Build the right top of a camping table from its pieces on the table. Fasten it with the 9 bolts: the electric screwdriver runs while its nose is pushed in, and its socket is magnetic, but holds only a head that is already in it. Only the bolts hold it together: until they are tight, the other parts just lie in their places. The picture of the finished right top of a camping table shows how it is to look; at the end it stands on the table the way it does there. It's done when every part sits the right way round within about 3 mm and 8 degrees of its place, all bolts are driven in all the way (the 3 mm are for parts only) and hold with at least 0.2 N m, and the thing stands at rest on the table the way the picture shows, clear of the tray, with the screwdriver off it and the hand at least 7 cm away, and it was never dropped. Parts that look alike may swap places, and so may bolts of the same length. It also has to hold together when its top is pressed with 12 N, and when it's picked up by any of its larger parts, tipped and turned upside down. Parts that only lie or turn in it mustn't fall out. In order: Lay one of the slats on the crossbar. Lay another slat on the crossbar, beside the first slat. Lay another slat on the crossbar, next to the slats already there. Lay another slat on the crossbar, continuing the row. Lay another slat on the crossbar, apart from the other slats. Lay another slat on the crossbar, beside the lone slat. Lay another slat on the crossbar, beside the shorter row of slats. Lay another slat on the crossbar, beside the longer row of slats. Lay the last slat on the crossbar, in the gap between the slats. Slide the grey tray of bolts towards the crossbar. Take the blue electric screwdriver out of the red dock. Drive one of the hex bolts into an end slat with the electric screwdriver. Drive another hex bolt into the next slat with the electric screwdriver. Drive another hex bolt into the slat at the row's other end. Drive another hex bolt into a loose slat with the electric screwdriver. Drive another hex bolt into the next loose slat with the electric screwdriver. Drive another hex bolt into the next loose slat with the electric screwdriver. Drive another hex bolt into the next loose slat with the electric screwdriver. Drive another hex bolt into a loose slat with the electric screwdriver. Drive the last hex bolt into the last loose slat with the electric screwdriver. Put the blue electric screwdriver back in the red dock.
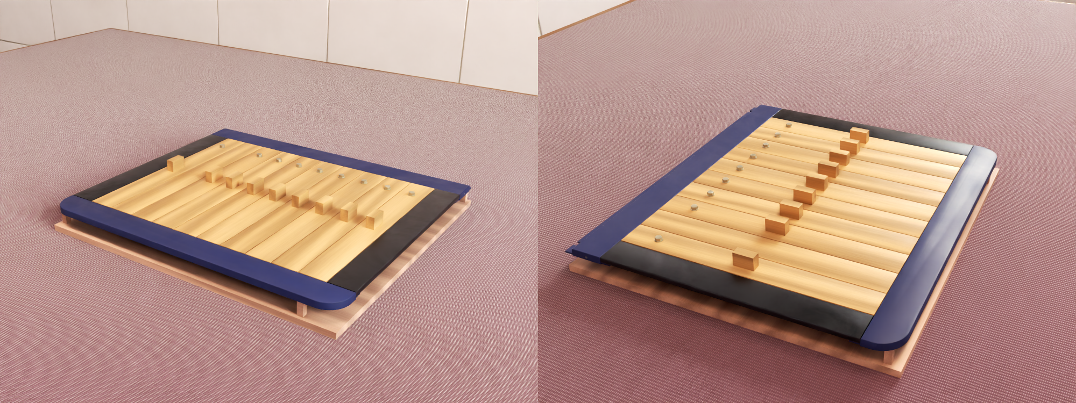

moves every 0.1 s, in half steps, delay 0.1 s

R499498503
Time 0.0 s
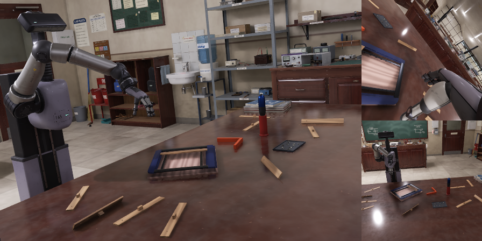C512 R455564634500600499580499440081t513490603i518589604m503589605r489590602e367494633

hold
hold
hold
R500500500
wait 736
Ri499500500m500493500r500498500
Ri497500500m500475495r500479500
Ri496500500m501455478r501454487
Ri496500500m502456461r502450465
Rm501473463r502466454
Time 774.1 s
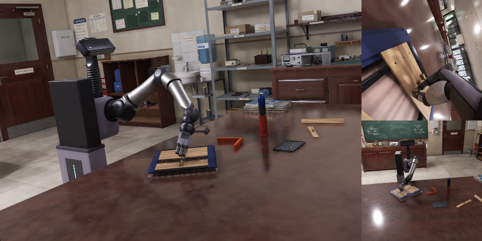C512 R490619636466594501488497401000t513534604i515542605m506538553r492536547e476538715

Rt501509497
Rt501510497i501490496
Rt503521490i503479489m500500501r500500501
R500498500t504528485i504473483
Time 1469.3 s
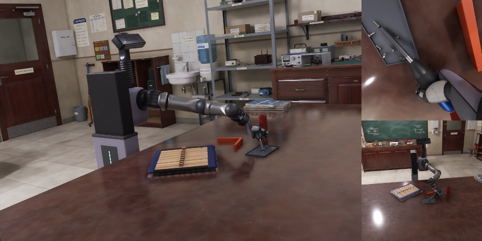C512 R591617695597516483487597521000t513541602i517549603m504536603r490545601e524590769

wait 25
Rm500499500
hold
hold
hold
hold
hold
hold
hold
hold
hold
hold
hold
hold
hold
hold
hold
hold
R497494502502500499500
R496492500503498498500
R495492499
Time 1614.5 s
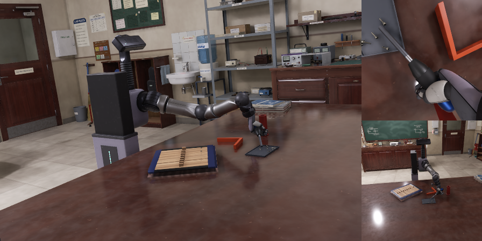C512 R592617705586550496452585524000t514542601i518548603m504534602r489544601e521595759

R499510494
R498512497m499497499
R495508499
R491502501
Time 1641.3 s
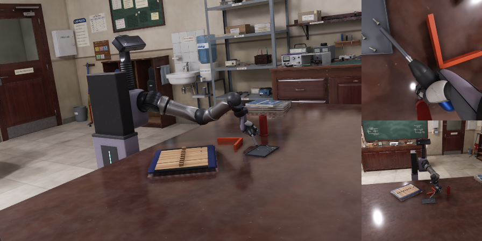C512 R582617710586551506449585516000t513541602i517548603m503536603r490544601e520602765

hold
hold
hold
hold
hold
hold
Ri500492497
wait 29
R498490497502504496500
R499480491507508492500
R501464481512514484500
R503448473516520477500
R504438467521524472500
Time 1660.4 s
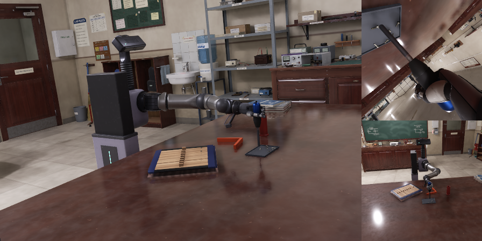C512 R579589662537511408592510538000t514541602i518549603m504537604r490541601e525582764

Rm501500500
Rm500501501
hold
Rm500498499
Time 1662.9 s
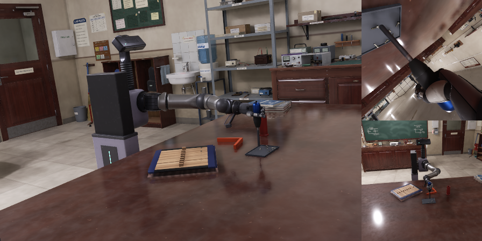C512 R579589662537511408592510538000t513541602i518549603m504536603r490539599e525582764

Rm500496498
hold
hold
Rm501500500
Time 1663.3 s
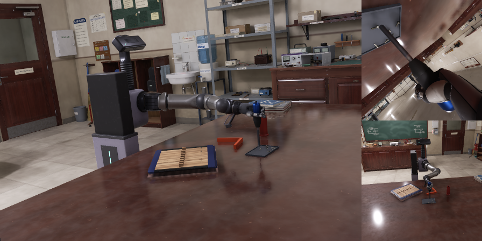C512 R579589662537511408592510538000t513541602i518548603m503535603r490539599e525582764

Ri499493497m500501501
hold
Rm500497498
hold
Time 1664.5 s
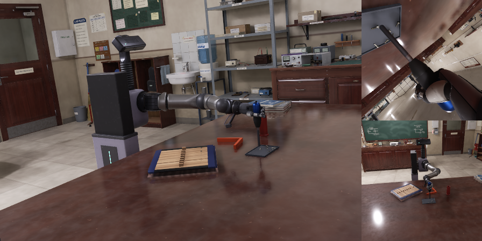C512 R579589662537511408592510538000t513541602i518548603m503536603r490539599e525582764

Rm500499500
Rm500496498
hold
Rm501499499
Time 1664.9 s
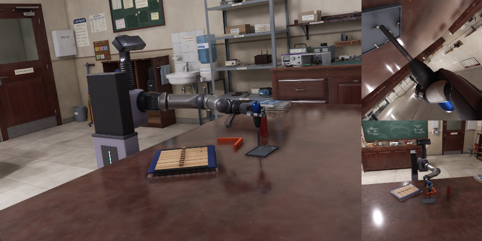C512 R579589662537511408592510538000t513541602i518548603m503536603r490539599e525582764

Rm501500501
Rm501500500
Rm500496498
Rm500495497
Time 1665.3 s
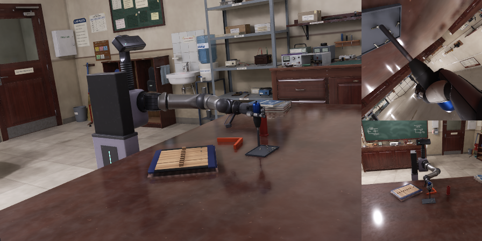C512 R579589662537511408592510538000t513541602i518548603m504537604r490539599e525582764

Rm500497498
Rm501500500
Rm500499499
hold
Rm500497499
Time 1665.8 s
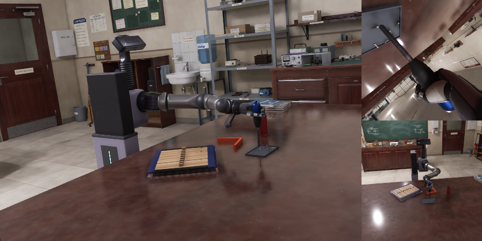C512 R579589662537511408592510538000t513541602i518548603m503536603r490539599e525582764

Rm501499500
hold
hold
Rm500496498
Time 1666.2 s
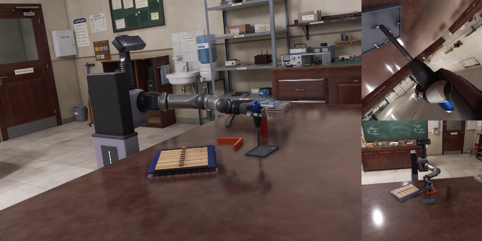C512 R579589662537511408592510538000t513541602i518548603m504536604r490539599e525582764

Rm500495497
Rm500496498
Rm501499499
Rm500498499
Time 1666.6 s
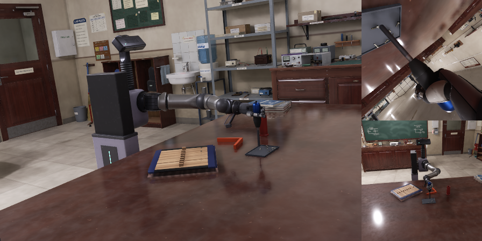C512 R579589662537511408592510538000t513541602i518548603m503535603r490539599e525582764

R502498496499500498500m501500500
R510500490498502497500m500497498
R514504485
R515508487i500494498
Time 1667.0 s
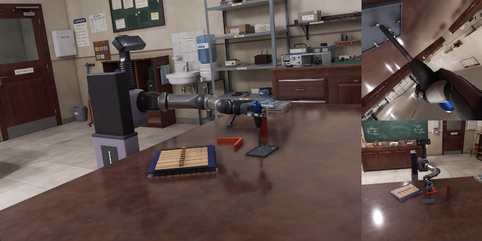C512 R580589661537510408592509538000t513541602i518548603m503536603r490539599e525582763

R511510491501500497500m501500500
R502510496r500499499
R495508503
R491504508500500500500m500496498
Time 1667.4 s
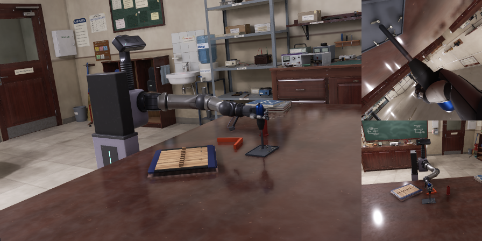C512 R582591659537510407592508537000t513541602i518548603m504536603r490539599e524582761

R488500511t499508497m500495497
R486498512m501497498
R487498510m501499500
R490496506m500495497r500501500
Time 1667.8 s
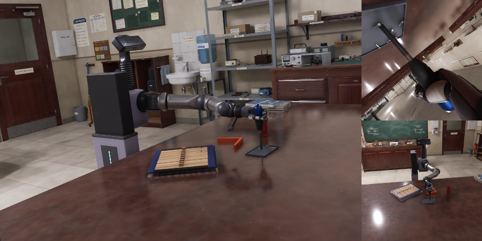C512 R580592661537509407592508537000t514540602i518548603m505535603r490539598e524582762

R493492504m500494496
R497486502m500496498
R496482505t499509496m500500501
R491478508m500502501
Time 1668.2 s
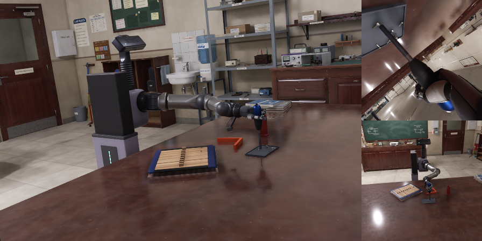C512 R579591661537509407592508537000t513541602i518548603m504534602r490540598e525582763

R485480511m500501500
R480482514m500499499
R482488513t499508497m500498499
Ri499493498
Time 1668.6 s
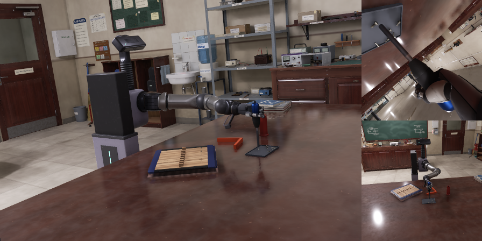C512 R577588662537509407592508537000t513541602i518548603m504535602r490540598e525582765

Rm500500501
hold
hold
Ri499493497m500499499
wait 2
Rm500501501
hold
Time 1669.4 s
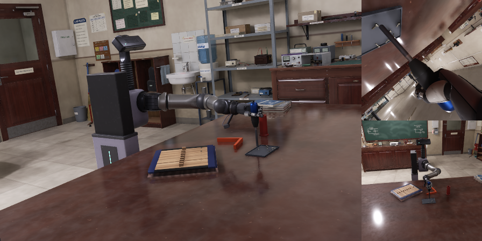C512 R577588663537509407592508537000t513541602i518548603m503536603r490540598e525582766

hold
Rm501499500
hold
Rm500498499
Rm500496497
Rt499509496m500497498
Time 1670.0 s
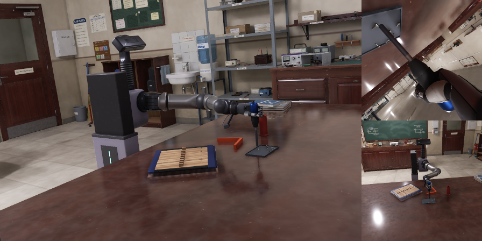C512 R577588663537509407592508537000t513541602i518548603m504536603r490540598e525582766

Rm500499499
Rm500498499
Rm500500501
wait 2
Rm500499499
hold
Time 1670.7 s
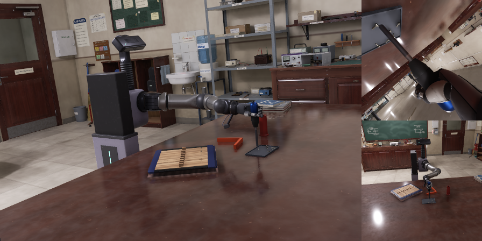C512 R577588663537509407592508537000t513541602i518548603m503536603r490540598e525582766

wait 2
Rm501500501
hold
Rm500499500
Rm500496498
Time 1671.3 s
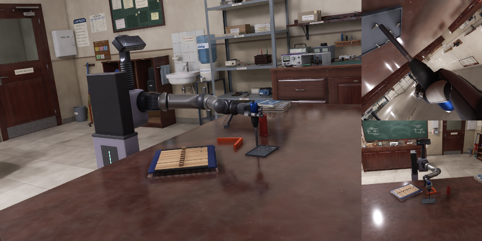C512 R577588663537509407592508537000t513541602i518548603m504536604r490540598e525582766

hold
Rm501499499
Rm500501500
hold
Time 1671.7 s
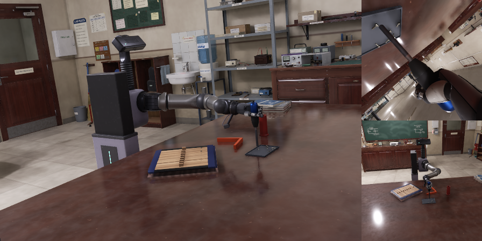C512 R577588663537509407592508537000t513541602i518548603m504536603r490540598e525582766

Rm500497499
Rm501498499
Rm501499500
hold
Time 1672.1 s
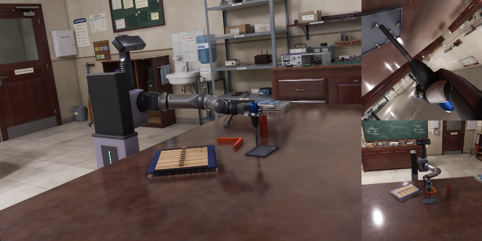C512 R577588663537509407592508537000t513541602i518548603m504536603r490540598e525582766

Rm500496498r500501500
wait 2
Rm500498498
Rm500498499r500504503
Rm500499499
Rm500500501
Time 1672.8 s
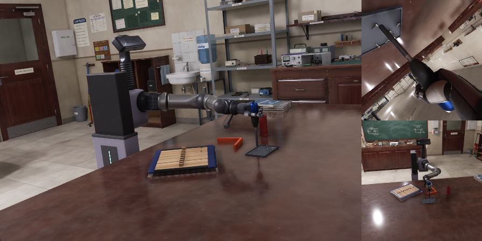C512 R577588663537509407592508537000t513541602i518548603m503535603r490543600e525582766

hold
Rr500499500
Rm501498499
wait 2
Rm500496497r500499500
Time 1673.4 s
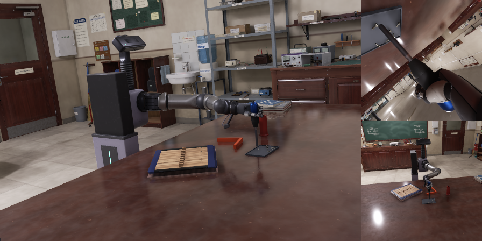C512 R577588663537509407592508537000t513541602i518548603m504536603r490544601e525582766

hold
Rm500495497
Rm500494496r500499499
Rm500495497
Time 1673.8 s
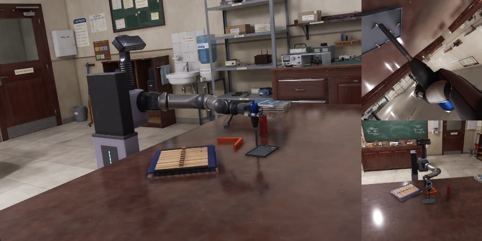C512 R577588663537509407592508537000t514541602i518548603m505535602r490543601e525582766

Rm500499500
Rm500502501r500501501
hold
Rm500501501
Rt499508497m500500501r500498499
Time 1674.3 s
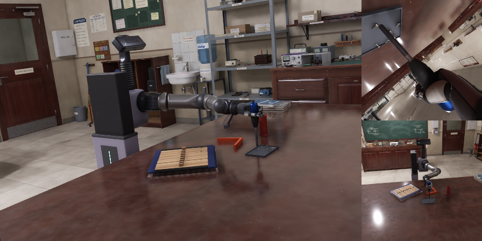C512 R577588663537509407592508537000t513541602i518548603m504535602r490543601e525582766

hold
hold
hold
hold
hold
hold
hold
Rr500499499
hold
Rt499509496
hold
hold
hold
hold
Rm500501501
hold
hold
hold
hold
Rr500499500
hold
Rr500499499
Rr500499499
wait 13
Rt498508497
R495492499498498501500r501499499
R484482493493496500500
R468468481484492500500t498509496
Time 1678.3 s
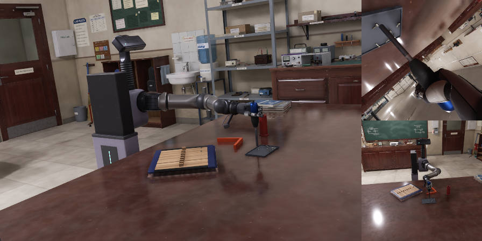C512 R576588663537509408592509538000t513541602i518548603m504535603r490540598e525582766

R450450466473488502500r500501500
R436436454463484503500
R427426450458482503500m500499500
R426420453454480504500r500501500
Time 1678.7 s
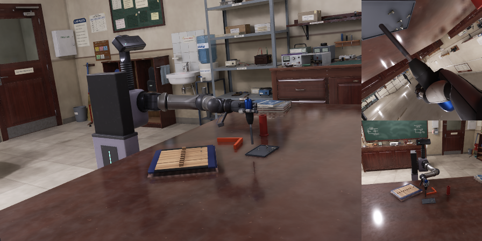C512 R569580657543495410589516542000t513541602i518548603m504536603r491540598e524583761

R428418459454480504500
R431418464452482505500
R432420466451484503500t499508497r499505503
R432426463451484503500
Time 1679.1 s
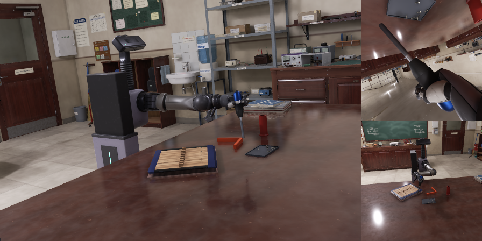C512 R557566649554471421584531545000t513541602i518548603m504535603r491542599e519581746

R428436459452486500500
R429448453451490496500t499509496r500501501
R432460447453496490500
R446476446453504486500r500499500
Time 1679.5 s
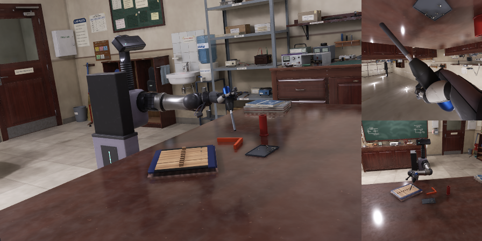C512 R547557643558453433581541542000t513541602i518548603m504535603r490546601e513578737

R467496447457512481500
R498516457460522484500
R534538475468530489500r500499500
R565554497474534499500
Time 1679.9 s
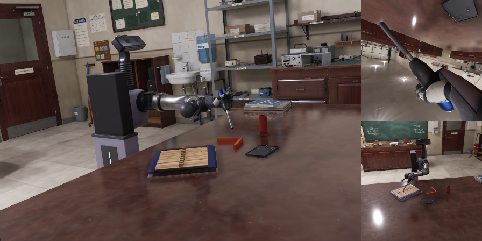C512 R542557634548433443587541526000t513541602i518548603m504535603r490545601e507576729

R586566522484532512500
R592574544491526524500r500499500
R588576564496514533500
R578576579499506538500
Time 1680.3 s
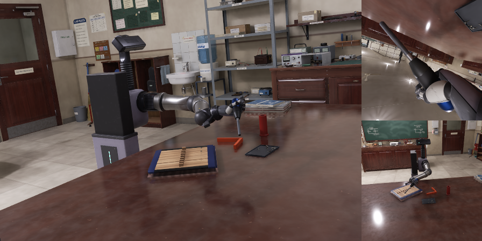C512 R555568637543430443587548507000t513541602i518548603m504535603r490544601e512579735

R572576588501498538500r500499500
R564574595501492538500
R560570599501488538500r500498499
R553566603499484538500
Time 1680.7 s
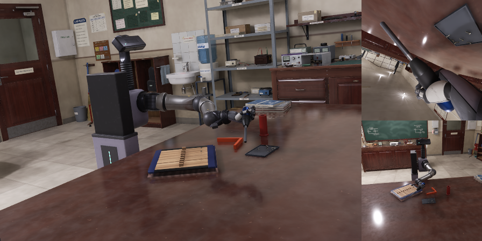C512 R567581650557441443575565508000t513541602i518548603m504535603r490543601e519582748

R545558610496482537500
R538554617494478534500
R532546623493474532500
R527542626492472530500
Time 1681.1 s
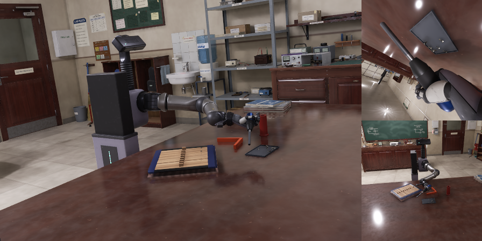C512 R575591668573453451560579514000t513541602i518548603m504535603r490542601e524586761

R526540628492470530500e507520579
R527542630492470530500
R529544629492468530500
R528544625493470527500
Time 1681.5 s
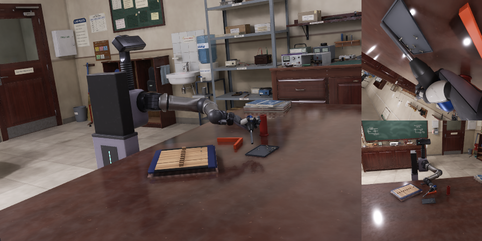C512 R579599689587464466543588518000t513541602i518548603m504535603r490542601e525589774

R524544613493472525500i500494498
R516544592494478522500
R509544559
R504538530498492508500
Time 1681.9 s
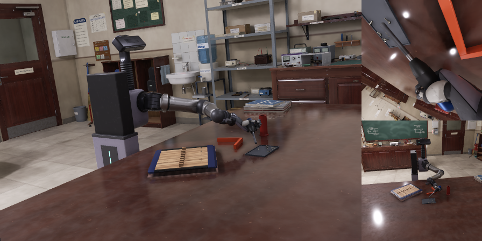C512 R584607706595476480528594520000t513541602i518549603m504535603r490542601e524593785

hold
R499510503
Rr500499500
hold
